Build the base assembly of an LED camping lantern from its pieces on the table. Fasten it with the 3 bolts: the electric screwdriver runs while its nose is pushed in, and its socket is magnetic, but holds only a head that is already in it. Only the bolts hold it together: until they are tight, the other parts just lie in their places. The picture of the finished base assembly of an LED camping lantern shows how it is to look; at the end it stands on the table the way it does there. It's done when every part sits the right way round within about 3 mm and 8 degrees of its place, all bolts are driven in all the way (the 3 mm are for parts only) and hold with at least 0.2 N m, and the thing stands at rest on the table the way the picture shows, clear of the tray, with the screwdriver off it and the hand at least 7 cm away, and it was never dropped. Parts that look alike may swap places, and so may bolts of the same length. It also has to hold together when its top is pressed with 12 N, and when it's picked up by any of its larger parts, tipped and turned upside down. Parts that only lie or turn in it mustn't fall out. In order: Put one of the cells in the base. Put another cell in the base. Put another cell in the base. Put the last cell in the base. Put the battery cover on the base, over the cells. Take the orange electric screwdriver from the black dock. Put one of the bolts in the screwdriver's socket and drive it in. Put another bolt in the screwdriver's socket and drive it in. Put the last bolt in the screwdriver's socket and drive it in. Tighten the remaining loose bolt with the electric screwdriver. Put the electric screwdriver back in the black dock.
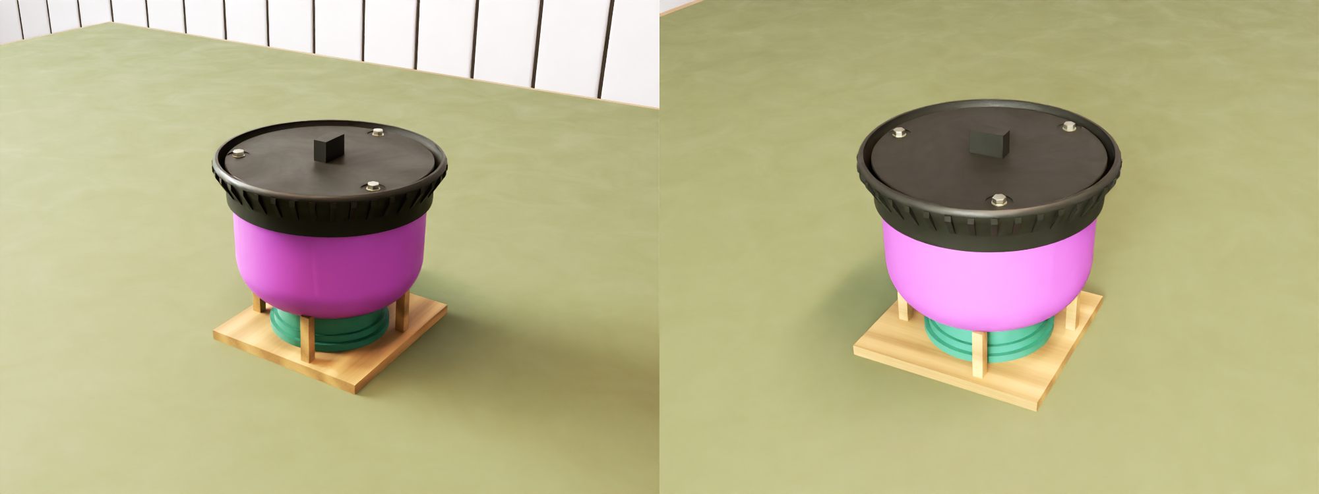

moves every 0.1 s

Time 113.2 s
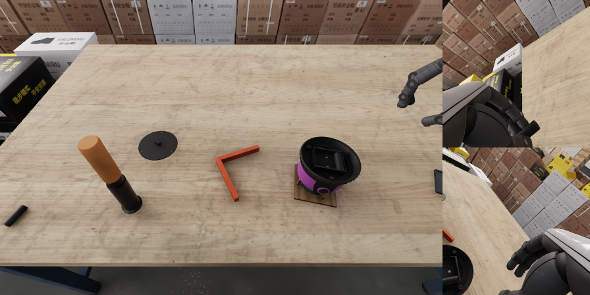C550 R586561320491598518459479589029t515525624i524569626m506569625e636533229 L381558334500600499546499411009t515467624i524443626m507442625e375556260 E500550

hold
hold
L500501501
hold
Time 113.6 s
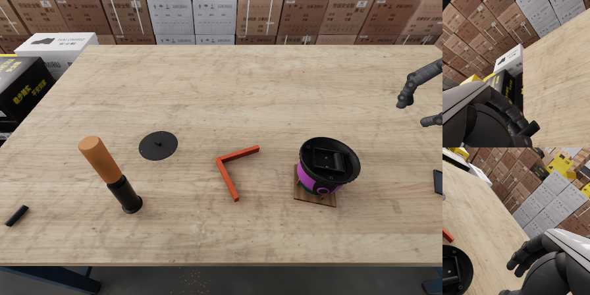C551 R588562322491598518459479589029t515525624i524569626m506569625e638534231 L383558335500600499546500411009t515467624i524443626m507442625e377556261 E500550

hold
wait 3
B500498500
B499490500
B496478500
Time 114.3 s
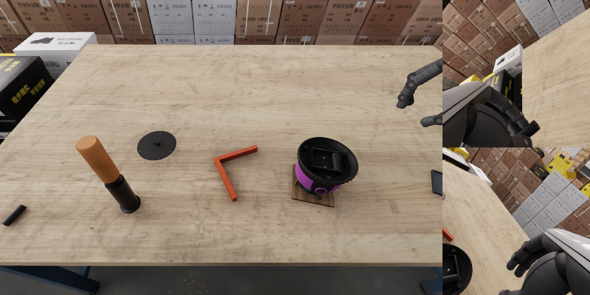C550 R585562323491598518460480589029t515525624i524569626m506569625e634534231 L380559338500600499545499411009t515467624i524443626m507442625e373557264 E500550

B494465499
B493454499
B492445499
B491440499
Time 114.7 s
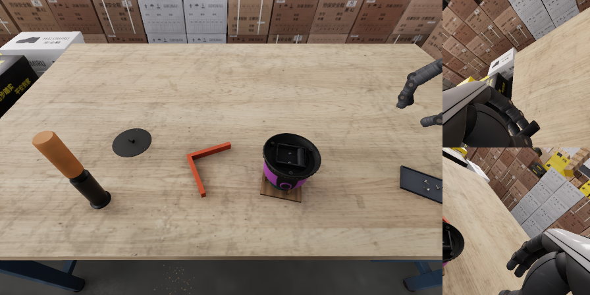C550 R587560318491598518460479589029t515525624i524569626m506569625e634532227 L383556333500600499545500411009t515467624i524443626m507442625e373555260 E500550

B491439498
B491440498
B491444499
B492451500
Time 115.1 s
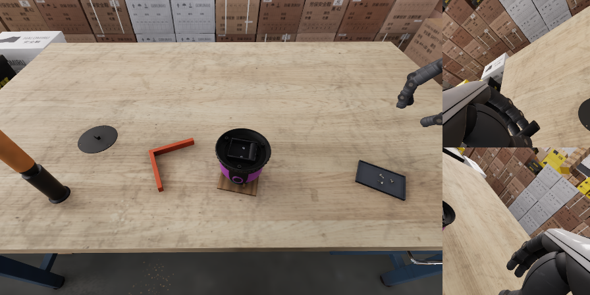C551 R587562322490598518459479589029t515525624i524569626m506569625e635534231 L383557335500600499546500411009t515467624i524443626m506442625e374556262 E500550

B494461499
B496473499
B498486500
hold
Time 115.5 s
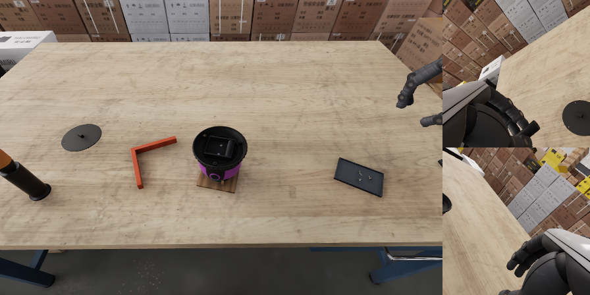C549 R584560323490598518459479589029t515525624i524569626m506569625e633532232 L379556337499600500546500411009t515467624i524443626m507442625e373555263 E500550

hold
hold
hold
hold
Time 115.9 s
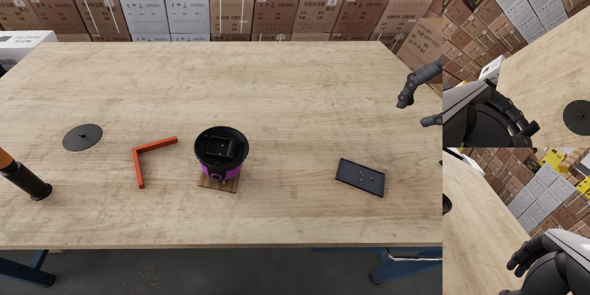C550 R586563319491598518459479589029t515525624i524569626m506569625e637535228 L382559332500600500546500411009t515467624i524443626m507442625e376558258 E500550

hold
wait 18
Li499507497
hold
hold
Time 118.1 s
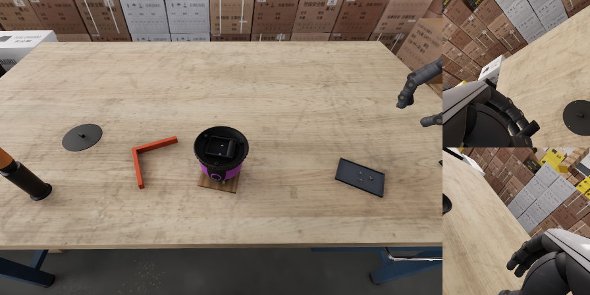C550 R586563319491598518459479589029t515525624i524569626m506569625e637535228 L382559332500600499546500411009t515467624i524443626m507442625e376558258 E500550

hold
hold
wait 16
L504501500499502500500
L512503500497507499500e500496502
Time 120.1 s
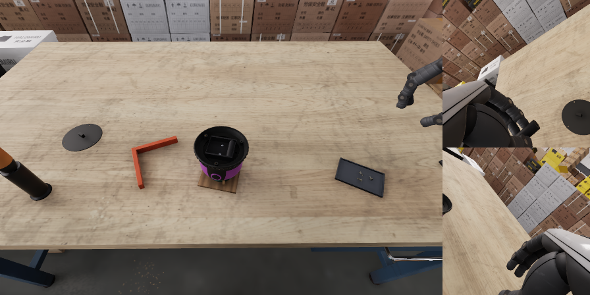C550 R586563319491598518459479589029t515525624i524569626m506569625e637535228 L383560332500600498544499410009t516466624i524443625m507442625e376558258 E500550

L521504501494512498500e499491503
L526505501493515498500e499488504
L529506501493517498500e500489504
L530507500493517498500e502492507
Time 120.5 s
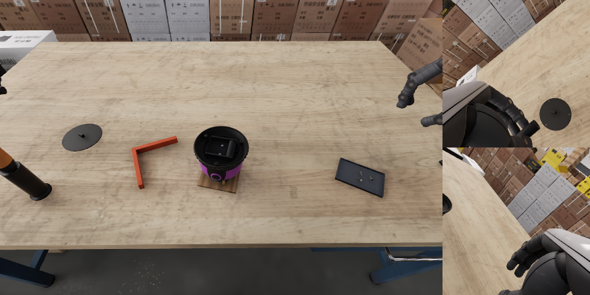C550 R583560325491598518459479589029t515525624i524569626m506569625e634533234 L391559338501599488523488403009t516466624i524443625m507442625e373551266 E500550

L530508500493517498500e504494508
L531508501493518497500
L531506501494518497500e507497512
L531507500494518498500t502485495e506495511
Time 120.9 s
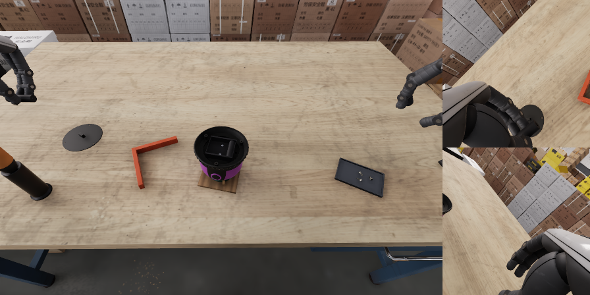C550 R586564319491598518459479589029t515525624i524569626m506569625e637536228 L407565332499598479497478402009t516466624i524443625m507442625e378553265 E500550

L530507501495518499500
L530507500495518498500
L531507500495518498500e511502515
L531506500496518499500e509496513
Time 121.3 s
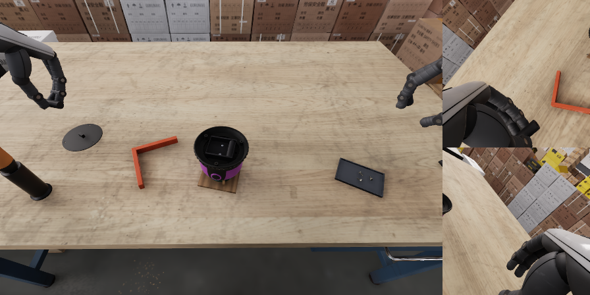C550 R586564319491598518459479589029t515525624i524569626m506569625e637536228 L420568332494596472471472409008t516466624i524443626m507442625e382552270 E500550

L531507500496518499500
L532507500496518498500
L532508500496518498500
L532508500497519499500
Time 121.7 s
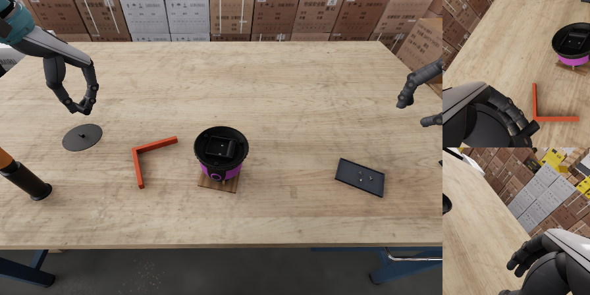C550 R586563319491598518459479589029t515525624i524569626m506569625e637535228 L433571331488594469447468421008t516466624i524443626m507442625e388553277 E500550

L532507500497519499500
L532507500497518499500e516498514
L533508499498518499500e514494513
L533508499498518499500
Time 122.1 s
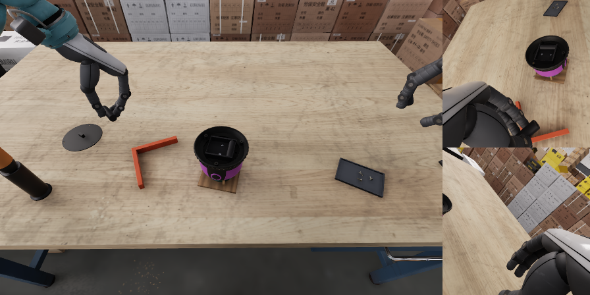C550 R586563319491598518459479589029t515525624i524569626m506569625e637535228 L445574331482593470430466437008t516466624i524443626m507442625e395552283 E500550

L533508499498519499500
L533507499498519499500
L533508499498518499500
L534508499498518499500
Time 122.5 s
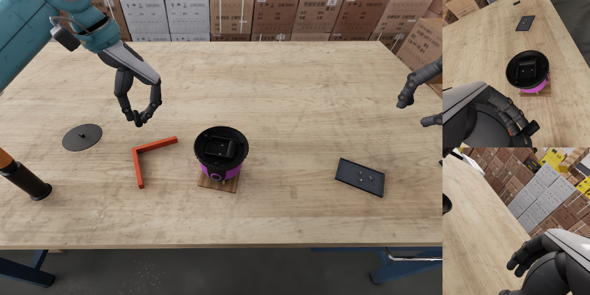C550 R586563319491598518459479589029t515525624i524569626m506569625e637535228 L460577331474593473414465463008t516466624i524443626m507442625e405553290 E500550

L534508498499519499500
L534507498499519499500
L534508498499519499500
L535508499499518499500
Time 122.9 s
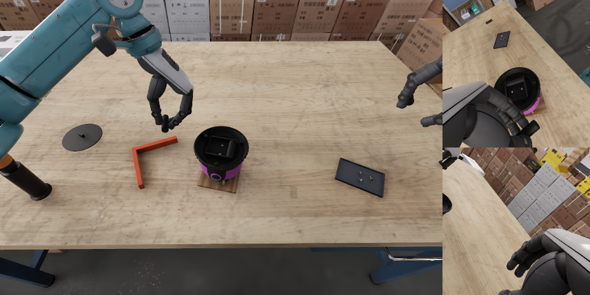C550 R586563319491598518459479589029t515525624i524569626m506569625e637535228 L473580330469593479407466485008t516466624i524443626m507442625e418554295 E500550

L536509499499518500500
L536509499500519500500e534494508
L536510498500519500500e532489507
L534511498500518499500e530486506
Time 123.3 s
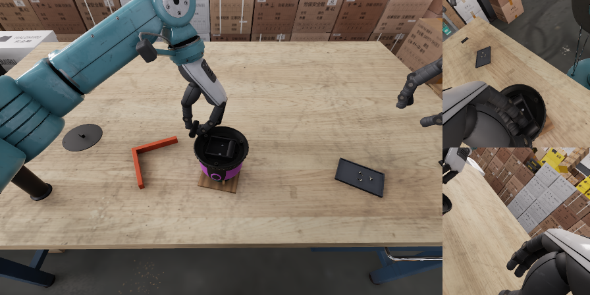C550 R586563319491598518459479589029t515525624i524569626m506569625e637536228 L490585330464592488407465515008t516466624i524443626m507442625e432552298 E500550

L529513499500515499500m500506497e527489504
L519514500500509499500
L510512500500504500500
L503507500500502500500
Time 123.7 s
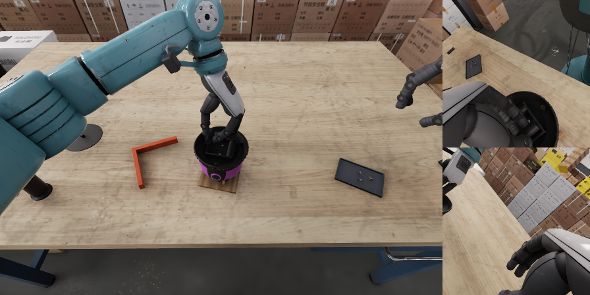C550 R586564319491598518459479589029t515525624i524569626m506569625e637536228 L497590330463592492410466526008t516466624i524443625m507442625e440550299 E500550

hold
hold
L500500500
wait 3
Li498507498
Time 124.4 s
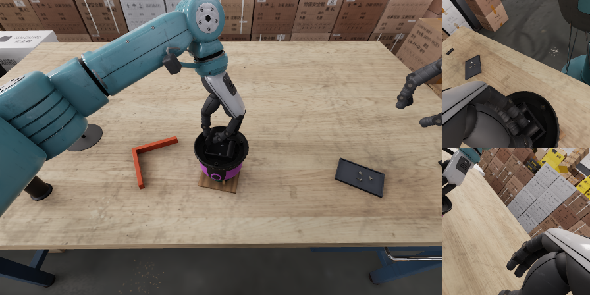C550 R586564319491598518459479589029t515525624i524569626m506569625e637536228 L497591330463593492410466527008t516466624i524443625m507442625e441550299 E500550

hold
hold
hold
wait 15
L500502500
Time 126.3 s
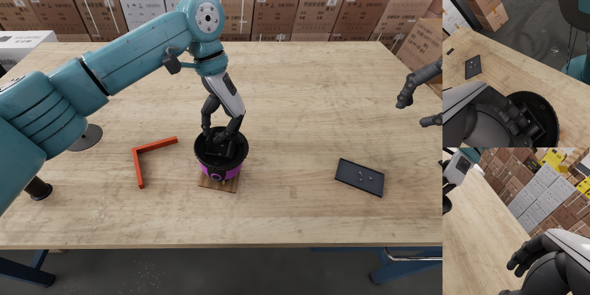C550 R586564319491598518459479589029t515525624i524569626m506569625e637536228 L497591330463593492410466526008t516466624i524443626m507442625e441550299 E500550

L500504500
L500506500
L501506500
L501506500
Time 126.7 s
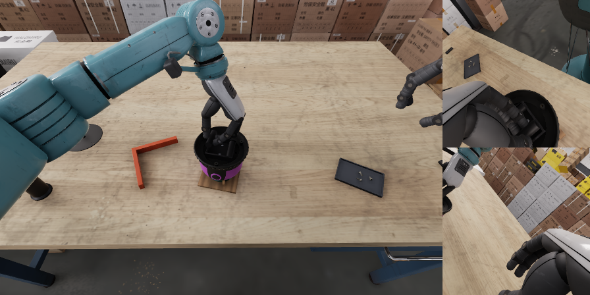C550 R586564319491598518459479589029t515525624i524569626m506569625e637536228 L497593330463593492410466526008t516466624i524443626m507442625e441552299 E500550

L501506500
L500506500
L500506500
L500506501
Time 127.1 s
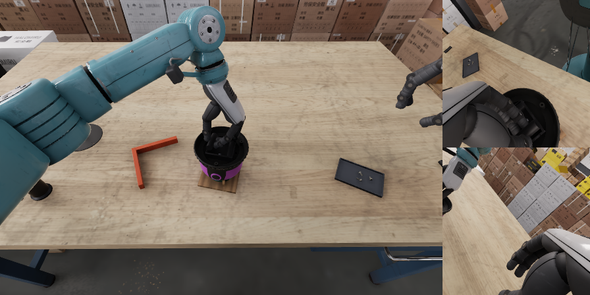C550 R586564319491598518459479589029t515525624i524569626m506569625e637536228 L497595330463593492410466526008t516466624i524443626m507442625e441553299 E500550

L500505501
L500504501
L500503502m499506497
L500502502502500500500
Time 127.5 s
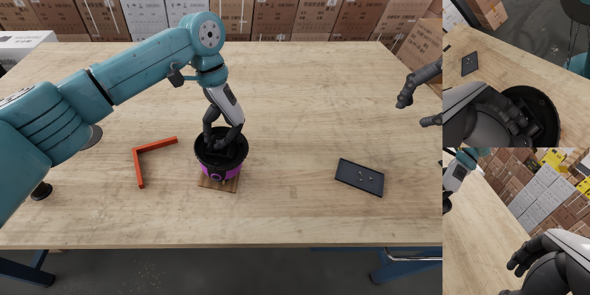C550 R586564319491598518459479589029t515525624i524569626m506569625e637536228 L497597331463593492410466527008t516466624i524443626m507442625e441554299 E500550

L500502500505500499500
L499502499509499498500
L499502499511500497500
L499502499508500498500
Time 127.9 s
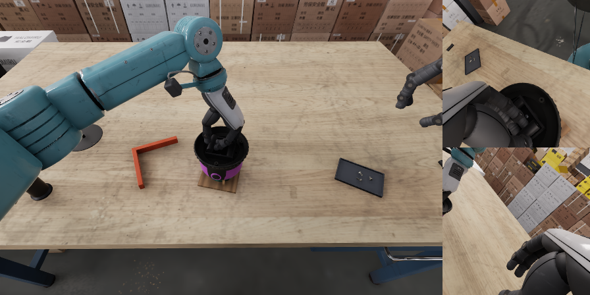C550 R586564319491598518459479589029t515525624i524569626m506569625e637536228 L497598331465594503409465522008t516466624i524443626m507442625e436555298 E500550

L500502499505500499500
L500503500
L500504500501500499500
L500504500
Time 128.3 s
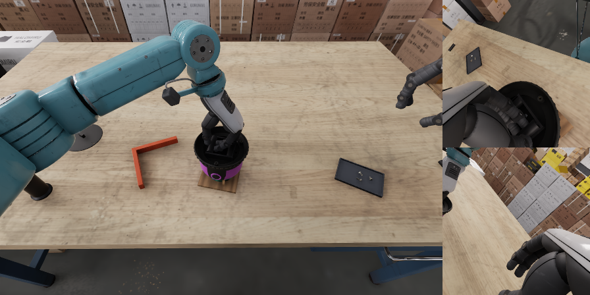C550 R586564319491598518459479589029t515525624i524569626m506569625e637536228 L497599331466594507408466521008t516466624i524443626m507442625e433556298 E500550

L500500500
Lm499505498
Lt501486496
hold
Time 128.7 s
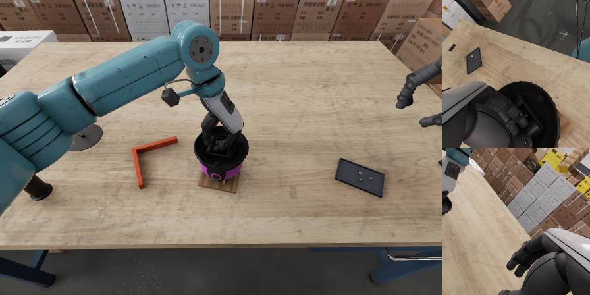C550 R586564319491598518459479589029t515525624i524569626m506569625e637536228 L497599331467594507408466521008t516466624i524443626m506442625e433557298 E500550

hold
hold
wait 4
Lt500491497i499505498m500504498
Lt500498500i500501500m500501500
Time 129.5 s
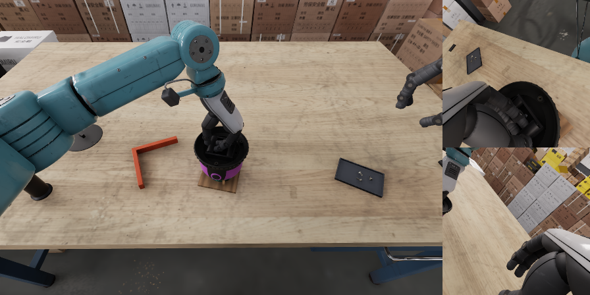C550 R586564319491598518459479589029t515525624i524569626m506569625e637536228 L497599331467594507408466521008t516466624i524443626m506442625e433557298 E500550

Lt500501500i500499500m500499500
Lt500501500i500498500m500498500
hold
hold
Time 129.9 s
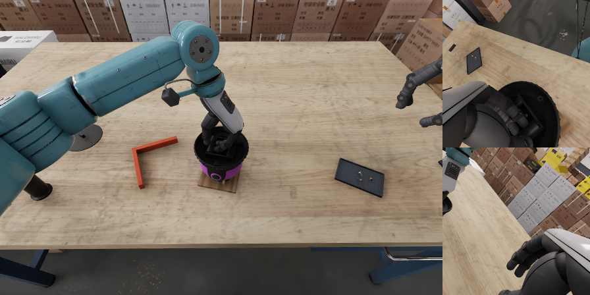C550 R586564319491598518459479589029t515525624i524569626m506569625e637536228 L497599331467594507408466521012t516468625i524441626m506441625e433557298 E500550

Lt500502500i500498500m500498500
Lm500497500
hold
Lt500500499
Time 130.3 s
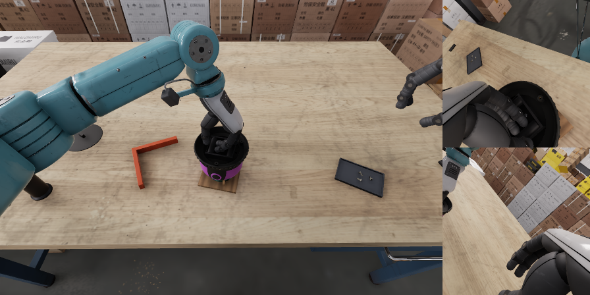C550 R586564319491598518459479589029t515525624i524569626m506569625e637536228 L497599331467594507408466521015t516469625i524439626m506440624e433557298 E500550

Lt500499500m500497501
hold
L500499500
L500497500m500497501
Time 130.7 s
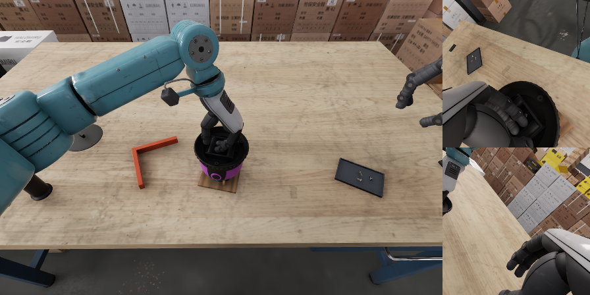C550 R586564319491598518459479589029t515525624i524569626m506569625e637536228 L497599331467594507408466521015t516468625i524439626m506439625e433556298 E500550

L500494500t499499500i500502499
L499492499t500495499i500504499m500501500
L498492499t500491498i499506499m500504499
L499496500501500500500t501488496i499506498m500506498
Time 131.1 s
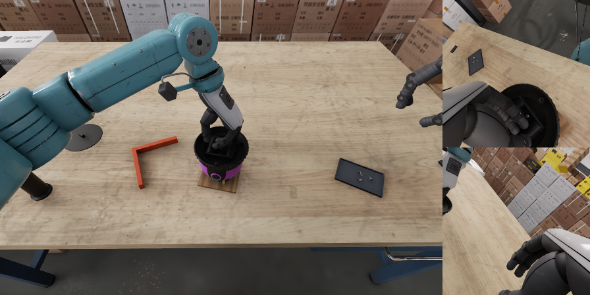C550 R586564319491598518459479589029t515525624i524569626m506569625e637536228 L496596331467594507408466521005t516462623i523444625m506440625e433555298 E500550

Lt501489496i499506498m500506498
L500502500
Lt500497499
hold
